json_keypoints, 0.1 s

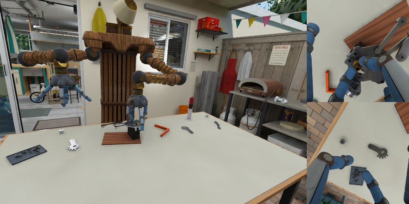R 519 -401 239, 0 0 -100, 100 -1 0, 35, tips 0 -27 179, 144 0 160, 0 27 179, -146 0 158. L 649 29 144, -2 0 -100, 6 -100 0, 14, tips 0 16 178, 116 0 177, 1 -18 179, -116 0 177. Base. Camera 1548 -196 540, -90 33 -27, 33 94 7
{"right": {"points": [518.7, -400.5, 358.5, 491.6, -400.5, 238.5, 546.4, -400.8, 238.6], "thumb": [0.0, -27.1, 179.2], "index": [143.6, 0.1, 159.8], "middle": [0.0, 27.4, 179.2], "ring": [-145.7, 0.2, 157.8]}, "left": {"points": [650.6, 29.1, 264.0, 649.8, 11.6, 144.1, 647.6, 45.8, 144.0], "thumb": [0.0, 16.4, 178.2], "index": [115.9, 0.0, 177.1], "middle": [0.7, -17.5, 178.6], "ring": [-115.8, 0.0, 177.1]}, "base": [0.0, 0.0, 0.000]}

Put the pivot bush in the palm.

{"right": {"points": [518.8, -400.5, 358.5, 491.5, -400.5, 238.5, 546.7, -400.7, 238.6], "thumb": [0.0, -27.2, 179.2], "index": [146.9, 0.1, 156.5], "middle": [0.0, 27.7, 179.3]}, "left": {"points": [650.9, 28.7, 261.6, 649.6, 18.3, 141.6, 648.3, 38.3, 141.6], "thumb": [0.0, 9.2, 174.6], "index": [115.8, 0.0, 177.2], "middle": [-1.1, -7.4, 173.6], "ring": [-115.7, 0.0, 177.2]}, "base": [-0.1, -0.1, 0.000]}
